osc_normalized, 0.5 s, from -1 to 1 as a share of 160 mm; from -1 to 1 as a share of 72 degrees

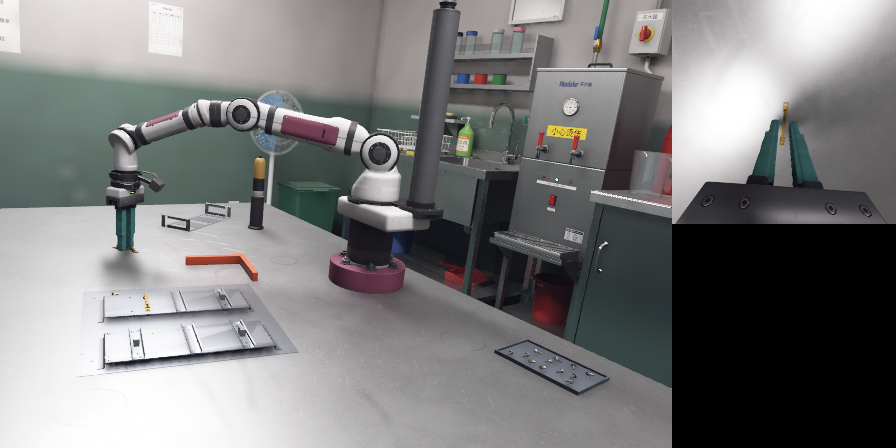R 436 -363 14, -1 0 -100, 80 60 -1, 14. Camera 711 862 376, -57 -79 -22, -82 56 10

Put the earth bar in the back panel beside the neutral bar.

[0.000, 0.000, 0.000, 0.000, 0.000, 0.000, 0.82]
